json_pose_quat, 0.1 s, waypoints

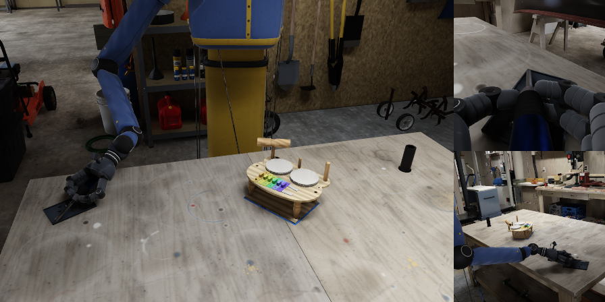R 771 -529 33, 83 -43 -34, -46 -89 1, 13, tips 0 -21 158, 15 15 159, -15 15 159. Base. Camera 1749 16 793, -87 -3 -50, -4 100 0
{"arm": {"position": [0.771, -0.529, 0.033], "rotation": [0.138, 0.798, -0.190, 0.555], "gripper": 0.013, "thumb": [0.000, -0.021, 0.158], "index": [0.015, 0.015, 0.159], "middle": [-0.015, 0.015, 0.159]}, "base": [0.000, 0.000, 0.000]}

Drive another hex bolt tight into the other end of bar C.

{"arm": {"position": [0.775, -0.530, 0.031], "rotation": [0.131, 0.802, -0.186, 0.553], "gripper": 0.001, "thumb": [0.000, -0.005, 0.149], "index": [0.015, 0.002, 0.153], "middle": [-0.015, 0.001, 0.152]}}
